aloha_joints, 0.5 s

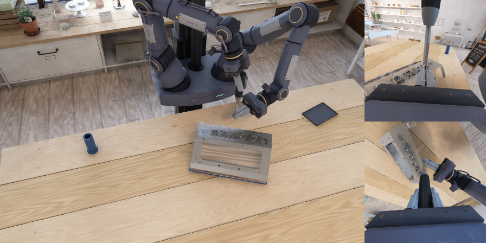R joints -35 20 6 88 -16 63 -3, 438 28 336, 26 27 -93, -72 69 0, 28. L joints 12 39 3 122 85 60 17, 428 30 159, 25 -95 -16, -97 -25 1, 2. Torso joints 456. Base. Camera 1204 -411 1092, -64 17 -75, 27 96 -1
[0.216, 0.686, 0.045, 2.121, 1.482, 1.041, 0.293, 0.01, -0.610, 0.346, 0.100, 1.543, -0.282, 1.104, -0.045, 0.25, 0.456, 0.000, 0.000, 0.000]

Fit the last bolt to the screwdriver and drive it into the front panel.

[0.216, 0.687, 0.045, 2.121, 1.482, 1.041, 0.293, 0.00, -0.603, 0.337, 0.098, 1.571, -0.282, 1.085, -0.049, 0.00, 0.456, 0.000, 0.000, 0.000]
